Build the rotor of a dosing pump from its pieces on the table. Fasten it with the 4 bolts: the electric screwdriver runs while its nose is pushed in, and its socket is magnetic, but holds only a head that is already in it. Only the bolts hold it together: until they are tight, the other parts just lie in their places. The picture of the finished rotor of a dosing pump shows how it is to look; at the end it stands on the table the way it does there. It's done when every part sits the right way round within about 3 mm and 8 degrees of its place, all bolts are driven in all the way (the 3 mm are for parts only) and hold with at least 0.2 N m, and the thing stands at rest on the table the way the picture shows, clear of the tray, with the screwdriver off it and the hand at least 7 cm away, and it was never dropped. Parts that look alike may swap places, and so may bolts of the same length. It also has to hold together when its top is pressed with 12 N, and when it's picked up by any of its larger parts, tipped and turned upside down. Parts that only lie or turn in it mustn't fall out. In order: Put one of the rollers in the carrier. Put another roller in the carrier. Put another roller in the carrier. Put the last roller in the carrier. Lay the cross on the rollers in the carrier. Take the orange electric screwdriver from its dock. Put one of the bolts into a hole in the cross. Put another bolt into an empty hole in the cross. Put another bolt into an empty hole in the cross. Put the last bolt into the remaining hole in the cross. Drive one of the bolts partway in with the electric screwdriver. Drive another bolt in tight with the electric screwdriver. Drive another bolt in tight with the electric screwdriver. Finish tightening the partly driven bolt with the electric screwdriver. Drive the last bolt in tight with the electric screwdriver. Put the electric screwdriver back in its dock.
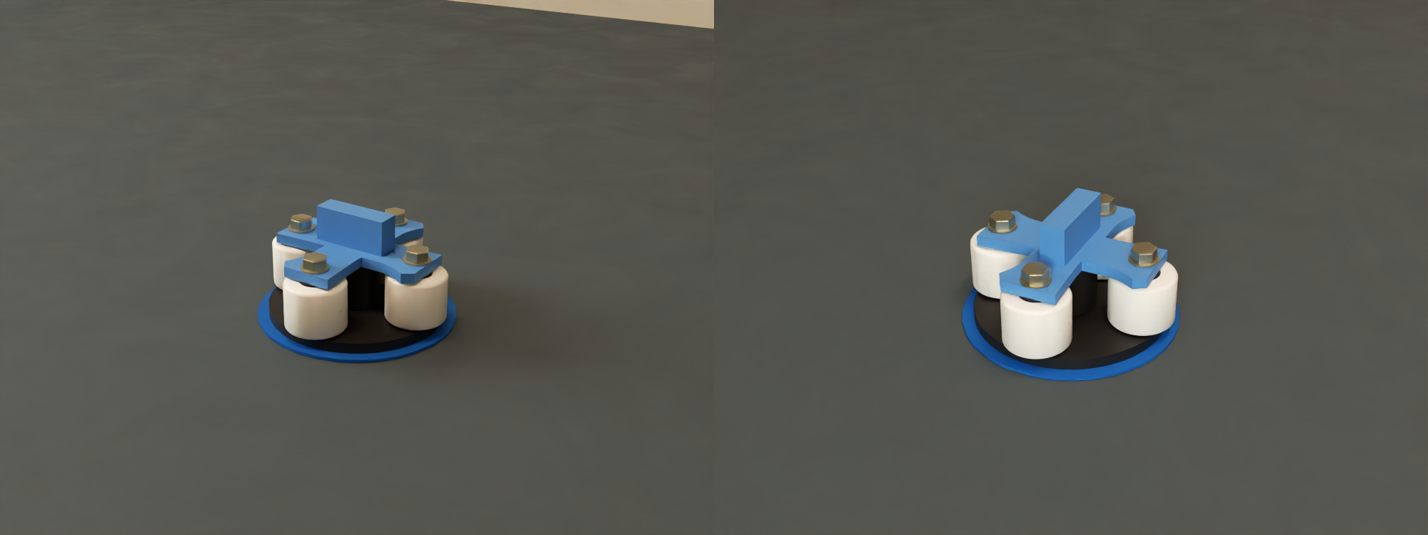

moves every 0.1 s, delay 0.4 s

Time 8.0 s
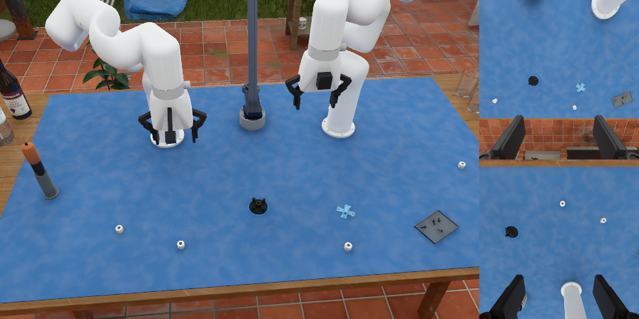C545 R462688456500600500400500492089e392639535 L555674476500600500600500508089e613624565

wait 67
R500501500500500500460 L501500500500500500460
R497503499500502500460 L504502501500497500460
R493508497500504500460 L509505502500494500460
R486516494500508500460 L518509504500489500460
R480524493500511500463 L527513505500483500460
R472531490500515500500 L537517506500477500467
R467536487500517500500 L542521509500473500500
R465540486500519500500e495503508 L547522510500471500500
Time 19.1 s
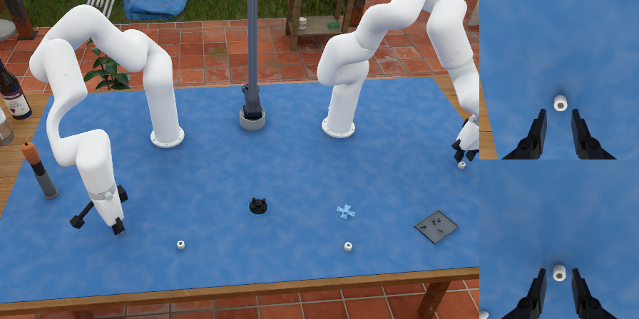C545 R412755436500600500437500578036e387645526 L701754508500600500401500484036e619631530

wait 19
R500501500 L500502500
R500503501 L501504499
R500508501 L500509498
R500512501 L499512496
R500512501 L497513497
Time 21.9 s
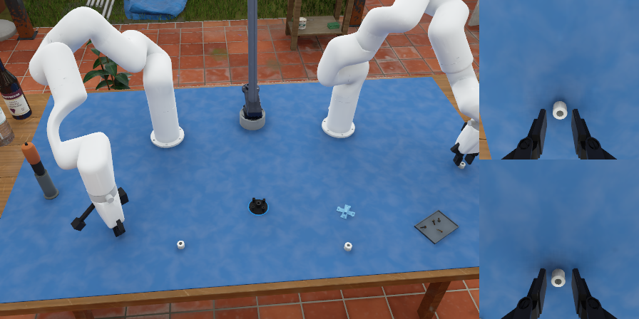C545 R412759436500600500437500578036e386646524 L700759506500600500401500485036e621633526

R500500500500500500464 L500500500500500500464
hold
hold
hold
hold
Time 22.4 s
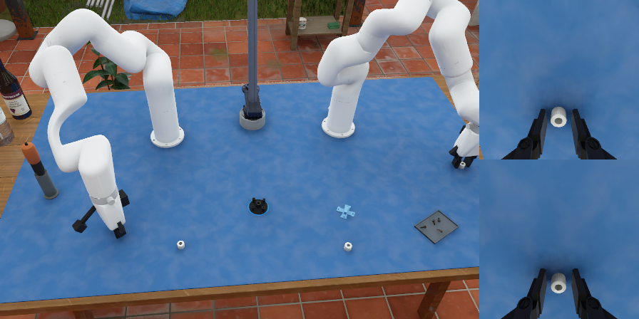C545 R412760436500600500437500578036e386647524 L700760506500600500401500484036e622634525

hold
hold
hold
hold
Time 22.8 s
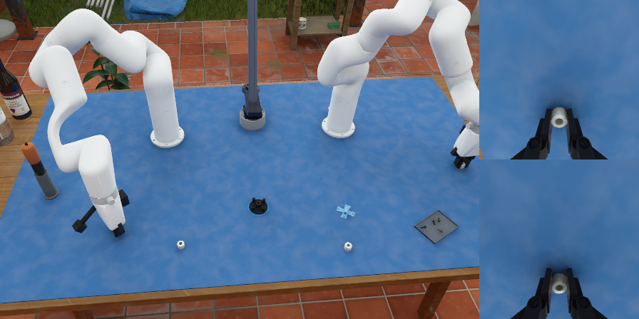C545 R412760436500600500437500578020e386647524 L700760506500600500401500484020e622634525

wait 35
L501496501
L501491501
L500480500
L496472499500501501500
L483468495500503502500
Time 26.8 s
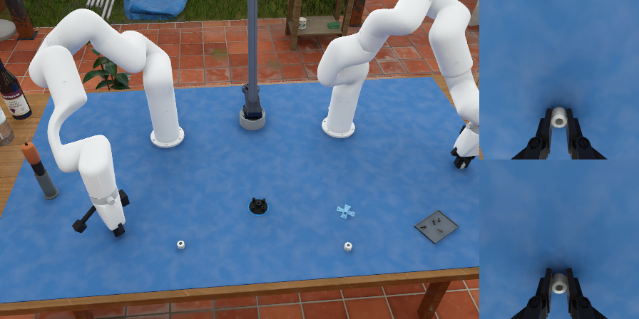C545 R412760436500600500437500578020e386647524 L700760506500600500401500484019e622633526

L465474491500506504500
L453483487500508505500
L450492489500509506500
L444498487500510507500
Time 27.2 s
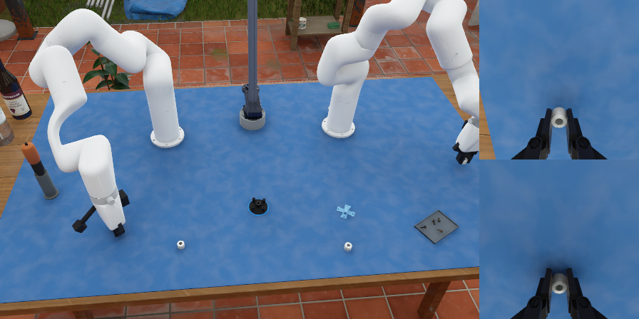C545 R412760436500600500437500578020e386647524 L700751506500600500401500485019e617629534

L444500486500510506500
L443500486499510506500
L444500487499509506500
L445500486499509507500
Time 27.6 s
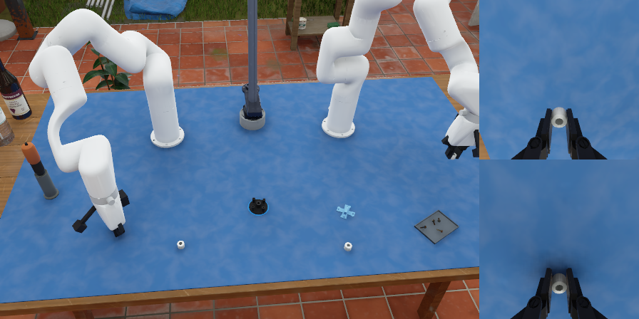C545 R412760436500600500437500578020e386647524 L680745501493600500400493497019e612624551

L446501485498510507500
L448500486498509506500e502501515
L445500487498509506500
L444500487498509506500
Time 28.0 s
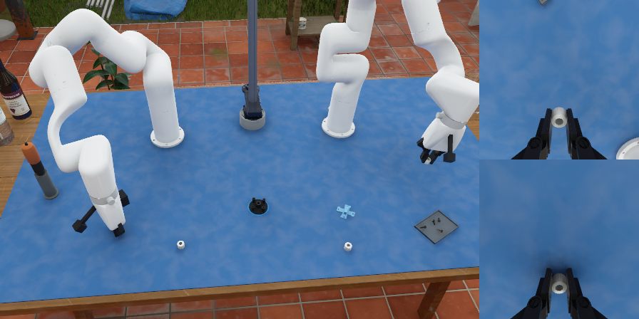C545 R412760436500600500437500578020e386647524 L657745495485599501402485511019e610623561

L445501488497509506500
L445501487497510506500
L446501487497509507500
L445500486497509507500
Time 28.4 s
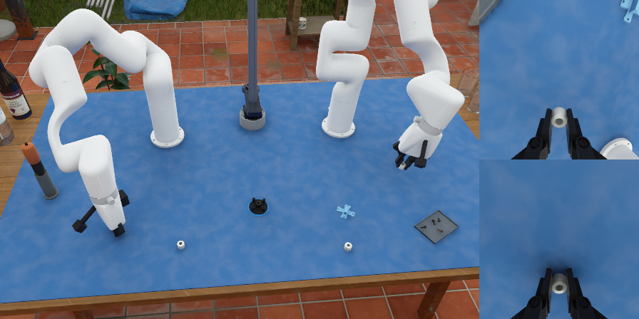C545 R412760436500600500437500578020e386647524 L634745489477597501406477524019e610624566

L447500489496509506500
L446500487496509506500
L447500486496508506500
L448499484496508506500
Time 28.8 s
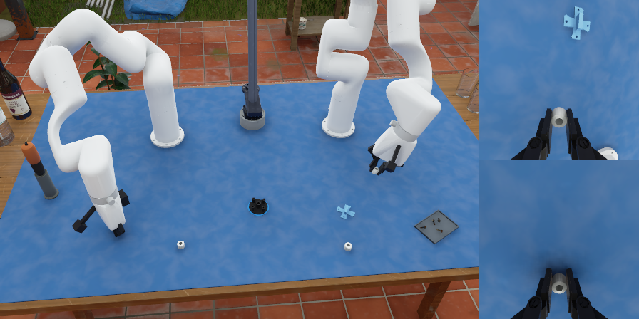C545 R412760436500600500437500578020e386647524 L611746484469595501412471537019e611624565

L448498485496509506500
L447499485496509507500
L448499485495508507500
L447500486495508506500
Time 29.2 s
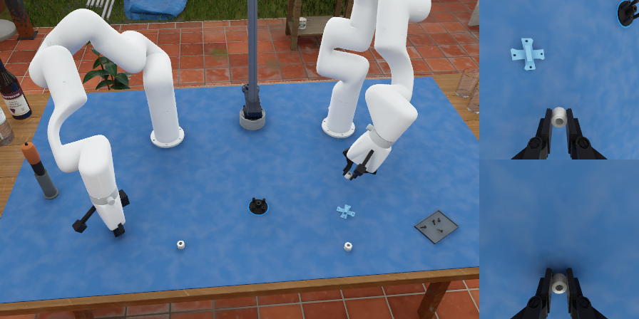C545 R412760436500600500437500578020e386647524 L589746479461592501420466550019e609623559

L447500486494508506500
L445500486495508506500
L446500486495508506500
L448503486495508506500
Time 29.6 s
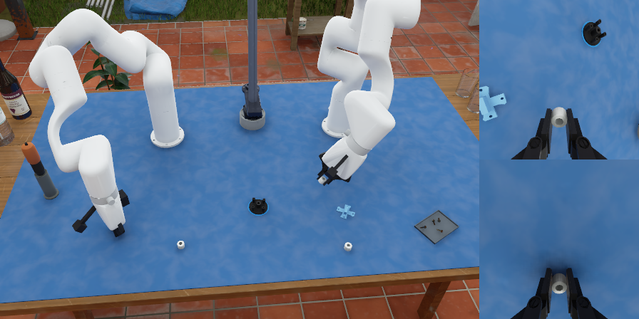C545 R412760436500600500437500578020e386647524 L570745473454589502429463560019e604623552

L449507487495507506500
L458514491496505504500
L472519494497503502500
L484520497498501502500
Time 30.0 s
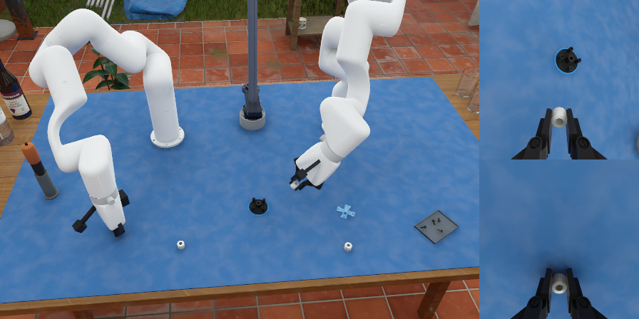C545 R412760436500600500437500578020e386647524 L547745468448585501440462570019e595625544

L493514498e486507492
L498508499
hold
L500500499
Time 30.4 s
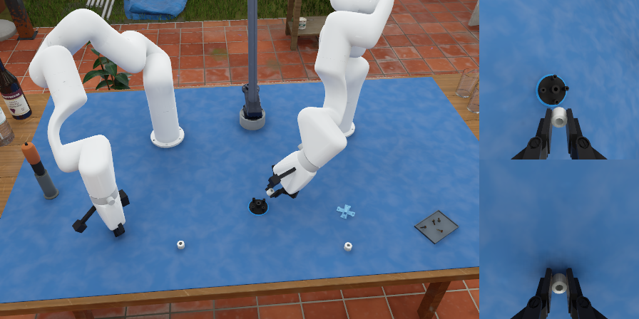C545 R412760436500600500437500578020e386647524 L529752464443582502449462577019e582629534

hold
hold
hold
hold
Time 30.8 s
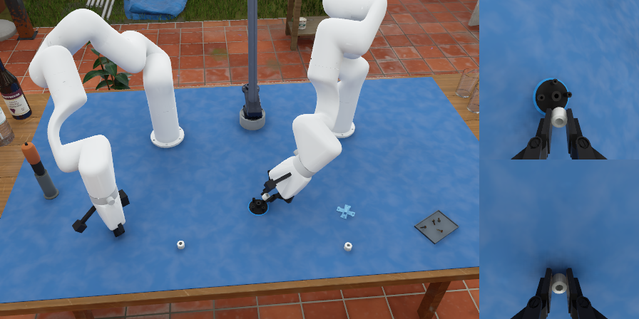C545 R412760436500600500437500578020e386647524 L528755464442581501449463577019e580630533

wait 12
L500501500
L501503500500500499500
L500504500
L498502500
L497501500500499499500
L498500500500499498500
L497500500500500495500
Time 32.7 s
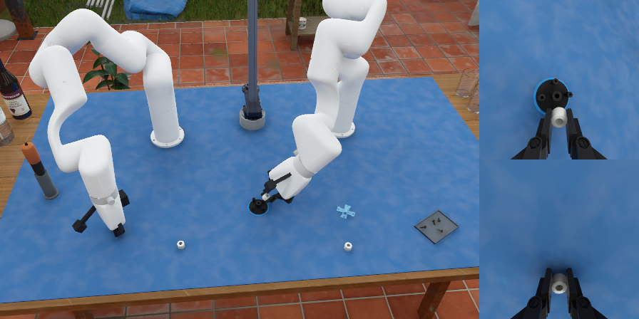C545 R412760436500600500437500578020e386647524 L528755464443582501448463577019e579631532

L497500500500501489500
L496500500499500485500
L496500500499500484500
L496500500499500484500
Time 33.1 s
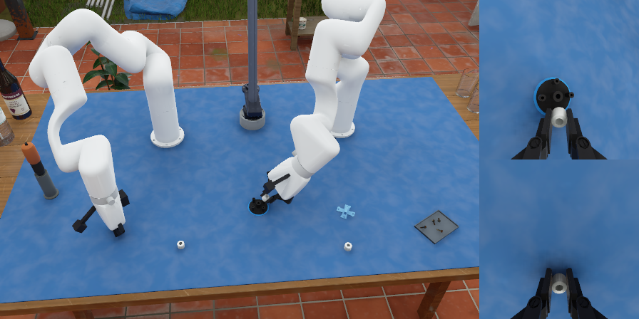C545 R412760436500600500437500578020e386647524 L528756464445583501447464577019e579631533

L496500500500500484500
L496501500500500484500
L497502500500500485500
L497502500499500487500
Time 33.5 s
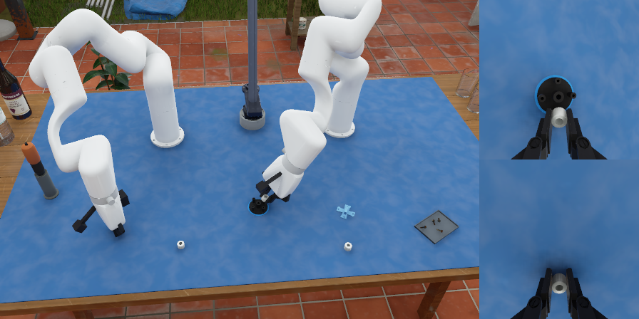C545 R412760436500600500437500578020e386647524 L527756464464593500441477577019e576631536

L498503500499500488500
L499504500499501489500
L499506500500501493500
L500506500500500497500
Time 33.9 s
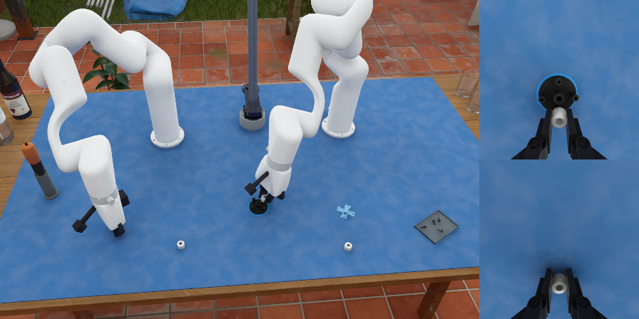C545 R412760436500600500437500578020e386647524 L526756464487599501437491577019e570633538

L500505500
L500504500
L500503500
hold
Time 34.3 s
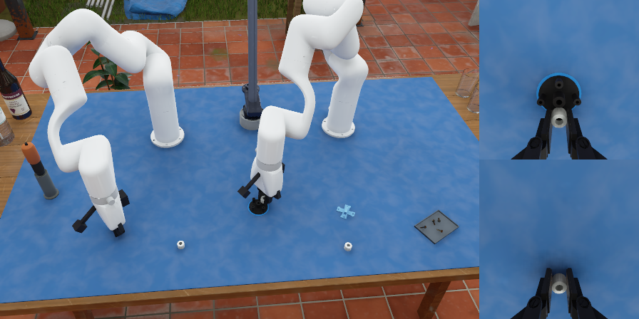C545 R412760436500600500437500578020e386647524 L526758464499600500437500577019e565635538

hold
hold
hold
hold
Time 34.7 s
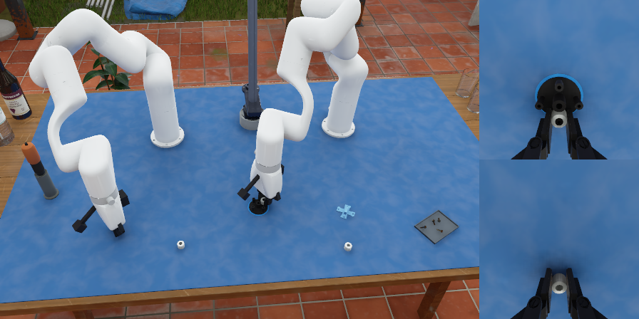C545 R412760436500600500437500578020e386647524 L526759464500600500437500577019e565635538

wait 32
L500500500500500500515
L500500500500500500510
hold
hold
R500498500 L500498500
R500493500 L500494499
R500485500 L499487499
R502476500 L499477499
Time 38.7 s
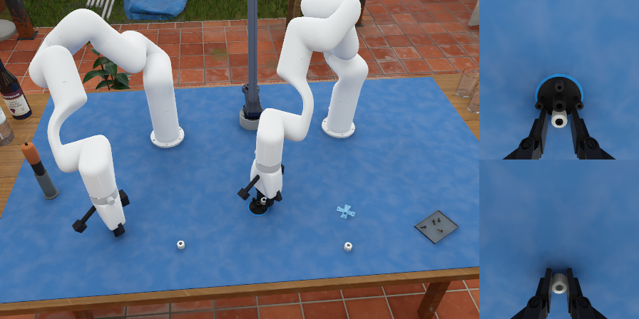C545 R412760436500600500437500578020e386647524 L526759464500600500437500577030e565635538

R510470501501500499500 L505471496500502500500
R525470503504499497500 L518470487500507500500
R539477506505499494500 L531479480500511499507
R548488508506500493500 L538488474500513499500e510498494
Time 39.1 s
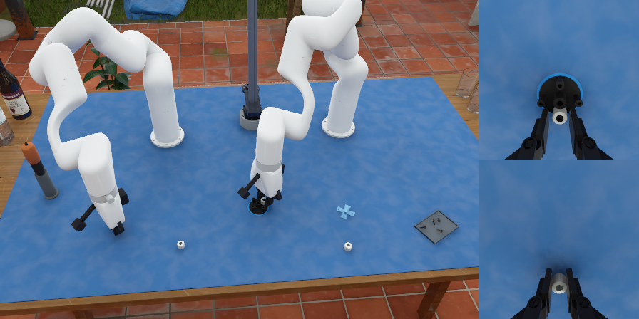C545 R412756436500600500437500578020e387644527 L525756464499600500437500577029e568633539

R554497509507500492500 L541495472501515500500
R556500509507500492500 L542498471501516500500
R554501508506500492500 L543499470500516500500
R554500508506500492500 L543500470500516500500
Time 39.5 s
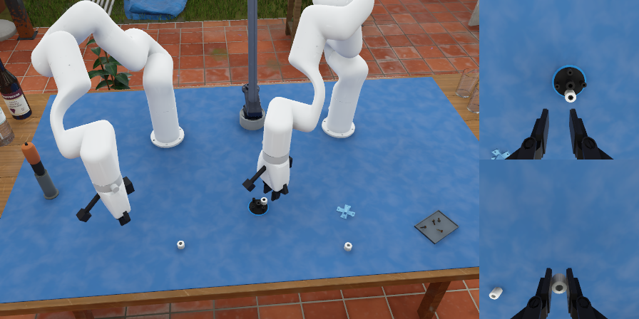C545 R421746437504600503436500577020e389642528 L532746459500600499444501583030e574630540

R553500508506500492500 L545500470500516500500
R553500507506500492500 L543500470500516500500
R553501508506500492500 L541500471500516500500e500508482
R554500509506500492500 L542499470500516500500
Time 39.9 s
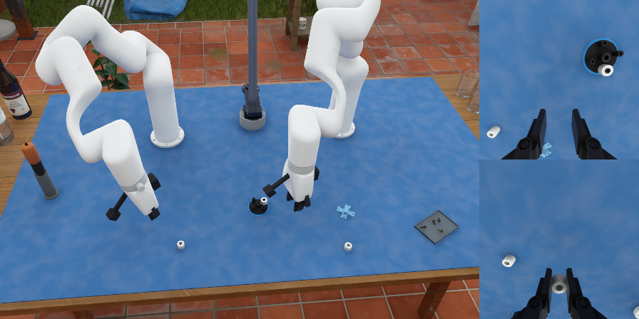C545 R446745441516598513437500577020e390645519 L551744446500600500466500594036e577631534

R553500509506500493500 L543501470499516500500
R553500509506500493500 L543506470499515499500
R552499508506500492500 L533514476500513500500
R551501508506500492500 L522521483500509500500
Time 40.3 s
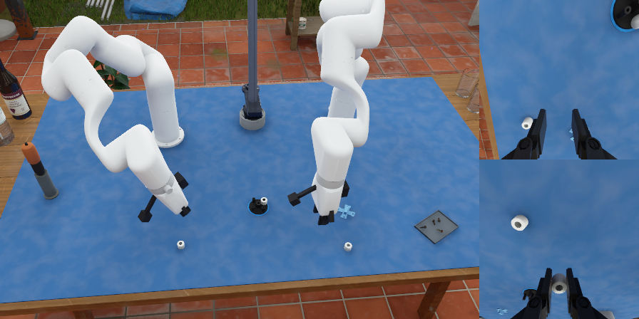C545 R465745444525595521437500577020e391648512 L567744435500600500486500599036e578633528

R552503508505500492500e515514475 L514522491500504500500
R552508511505500493500 L505518497499502500500
R543513511504501494500 L500509499
R528518509503501496500 L501504500
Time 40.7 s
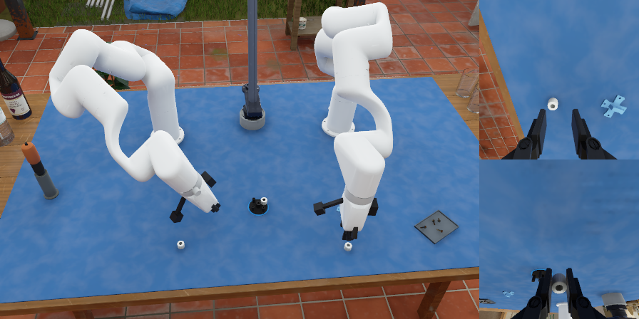C545 R489745448536588530436499577020e396656498 L584748423500600500509500600036e580640516

R517519506 L500502501
R508516503
R503510502
hold
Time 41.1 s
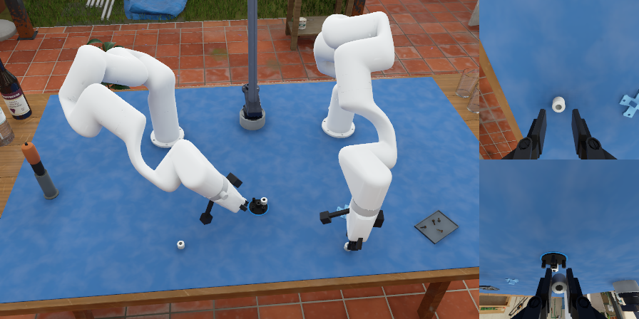C545 R509749452543582536436499577020e403662488 L587754421500600500512501599036e579642513

R499501500
hold
hold
hold
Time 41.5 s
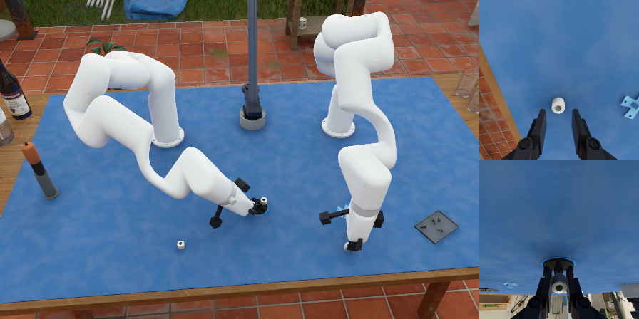C545 R512755454544582537437500577020e404664486 L587754421500600499512501599036e579642514

hold
hold
hold
hold
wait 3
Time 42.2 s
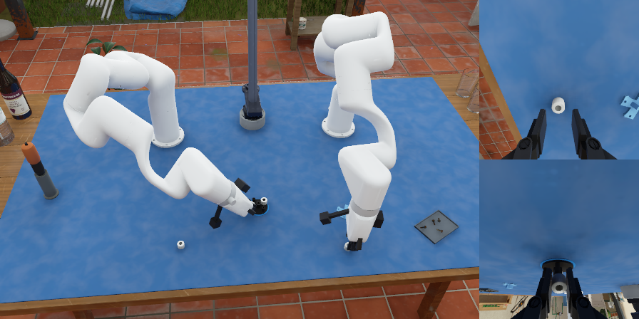C545 R512755454544582536437500577020e404664486 L587754421500600499512501599036e579642514

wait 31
R501502499 L500502499
R501504498500499500500 L499504499
R501504499 L499506499
R501501500 L500506500
L501506500
R501500501 L500506500
R501500501 L499506500
R501500501500500501500 L500506500
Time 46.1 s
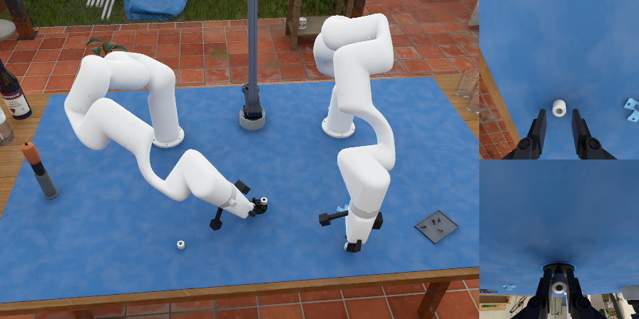C545 R512756453544582537436500577020e404665486 L586756421500600499512501599036e579643513

R501500502499500502500 L501506500
R502500502497500504500 L500505500501500500464
R502500502494500508500 L500503500
R503500503491500511500
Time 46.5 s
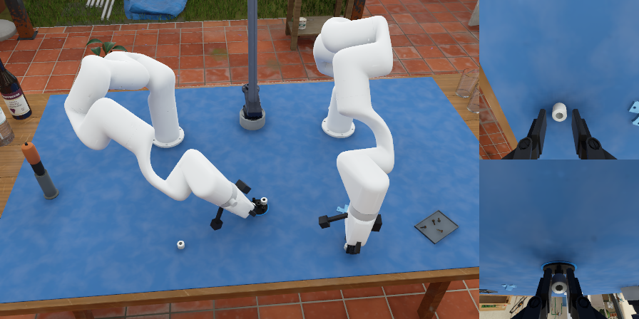C545 R513756453544582537436500577020e405665486 L586759421500600499511501599036e579644511

R503500503489500513500
R503500503490500513500
R503500503490500513500
R503501503490499513500
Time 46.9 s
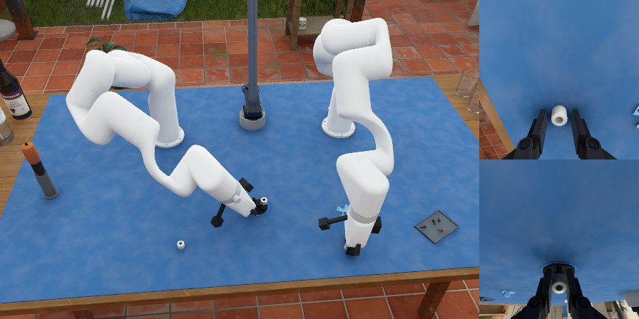C545 R513756454535589529437499577020e410658487 L587760421500600500511500599028e579644511

R502501502490499512500
R502502502491500511500
R501503501491500510500
R501503501493500508500
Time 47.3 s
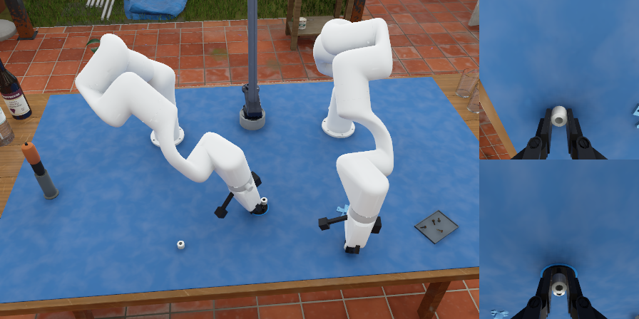C545 R514756454517597515437499577020e422648491 L587760421500600500511500599020e579644511

R500504500495500506500
R500505500e510498502
R499505500
R500504500
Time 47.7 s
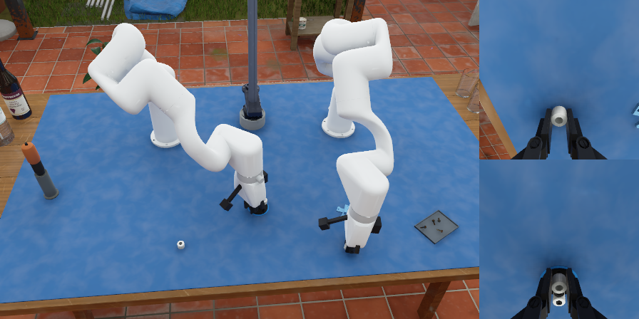C545 R514757455503600503436499577020e431643494 L587760421500600500511500599019e579644511

hold
hold
hold
hold
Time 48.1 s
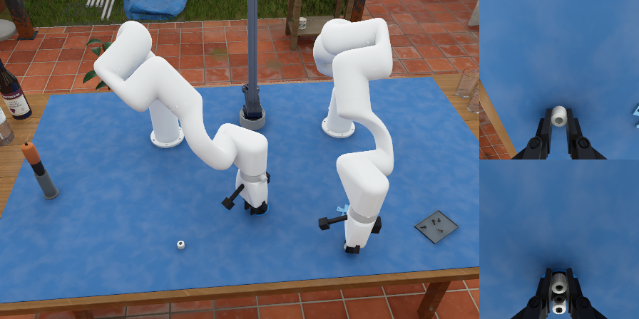C545 R514759455500600501437499577020e433643494 L587760421500600500511500599019e579644511

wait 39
R500500500500500500514
R500500500500500500509
hold
hold
hold
R500497499 L499496500
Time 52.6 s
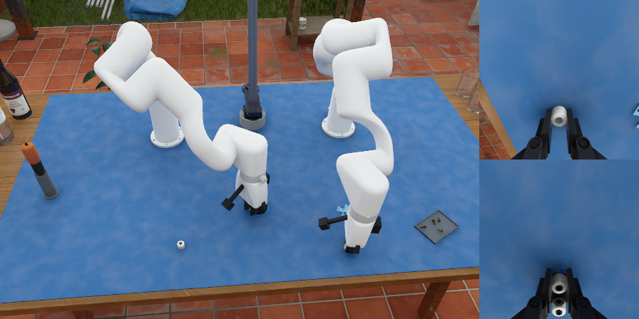C545 R514759455500600501437499577023e434643494 L587760421500600500511500599019e579644511

R500492499 L498491500
R500483500 L497482500
R498475501 L496474502500501500500e500490512
R489471495500497500500 L485469506503506503500
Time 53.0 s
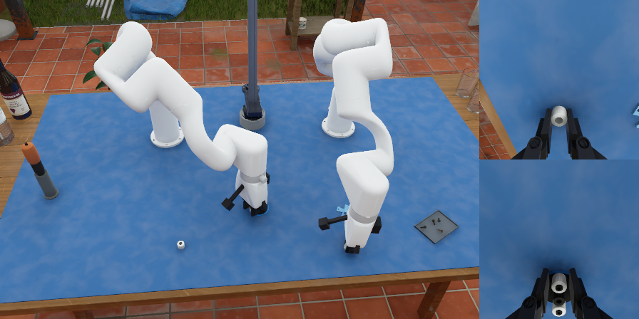C545 R514759455500600501437499577029e433643494 L586760421500600500511500599019e579644511

R477473487500493501507 L471473513507511506500
R465482479500491501500 L460483518509515508500
R461490475500489500500e479498509 L454490521509517510500
R458498473501488500500 L454498524510517511500
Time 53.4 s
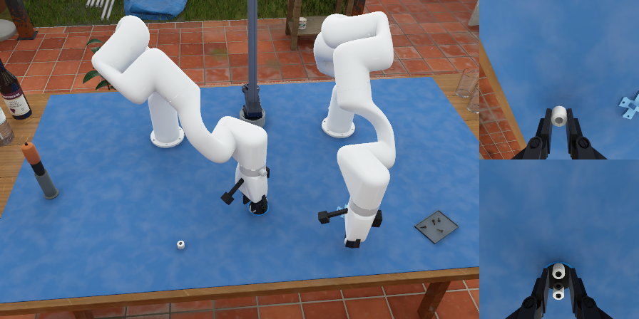C545 R513749454500600500435500576029e431639499 L584750422498600501515499599019e579640515

R458499473501488500500 L453499523509517513500
R456499472500488500500 L452499523509518514500
R455500472500488500500e479505503 L452500525508518515500
R455500472500488500500 L451501525507517515500
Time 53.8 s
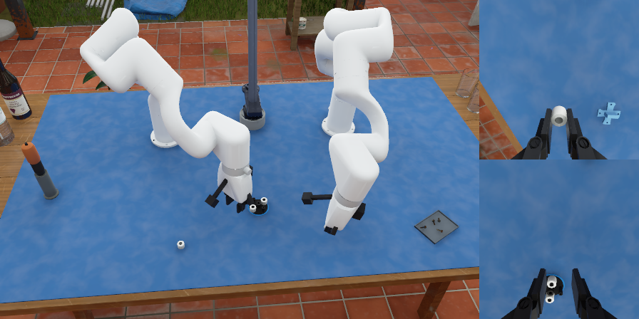C545 R498744445500600500424500565036e422637503 L566745430488598515537490592019e580639517

R457500473500488500500 L453502523507516516500e494508493
R457504473500489500500 L454507523507515515500
R460509475500489500500 L456511522505514515500
R470517481500491500500 L467517518503510511500
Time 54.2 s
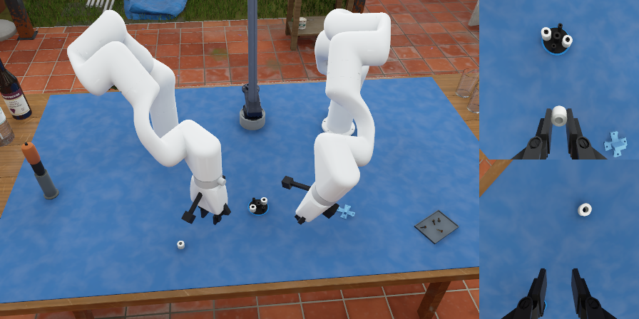C545 R480744433500600500414500551036e413639504 L547745440475592530561491579019e580640515

R481522487500494501500 L480520513502505507500
R492521495 L491518507
R497514497 L496514505
R499507499 L498507502
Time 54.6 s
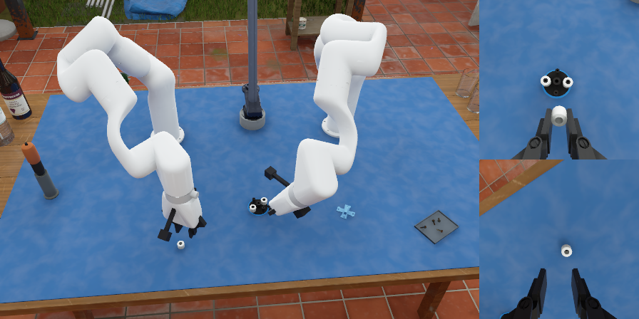C545 R463748423501600500407501538036e405645502 L529749449465583543576499565019e577644511

R501503501 L500503500
Re502497502
hold
hold
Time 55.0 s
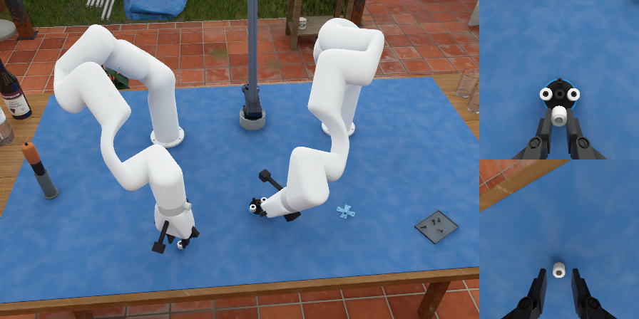C545 R461754421500600500406500535036e404648499 L526755451463582544577500564019e576646510

L500500500
hold
hold
hold
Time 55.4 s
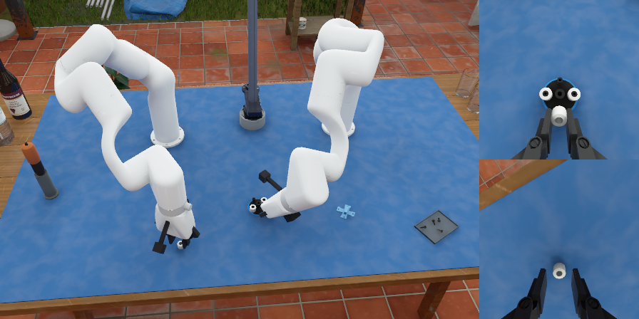C545 R461754422500600500406500535036e405648499 L526755451463582544577500564019e576646510

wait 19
R500502499 L500501501
R499504499 L499503502
R499506499 L499503502499500500500
R500506500 L499502502
R501506500 L499500501
R500506500
R500506500
R500506500 L498500501
